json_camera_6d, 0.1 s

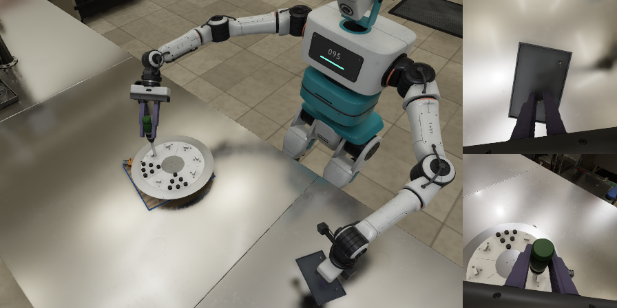R -293 -70 1169, -8 99 7, -99 -8 5, 30. L 288 385 1008, -2 65 76, 78 -46 42, 15. Base. Camera 1025, 1 -65 -76
{"right": {"position": [-0.293, -0.070, 1.169], "rotation": [-0.060, 0.068, -0.996, -0.995, -0.085, 0.054], "gripper": 0.030}, "left": {"position": [0.288, 0.385, 1.008], "rotation": [-0.622, -0.600, 0.503, 0.782, -0.462, 0.418], "gripper": 0.015}, "base": [0.000, 0.000, 0.000]}

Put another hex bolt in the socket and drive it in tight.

{"right": {"position": [-0.293, -0.066, 1.172], "rotation": [-0.060, 0.074, -0.995, -0.995, -0.083, 0.054], "gripper": 0.000}, "left": {"position": [0.288, 0.386, 1.008], "rotation": [-0.623, -0.599, 0.503, 0.782, -0.461, 0.419], "gripper": 0.025}, "base": [0.000, 0.000, 0.000]}
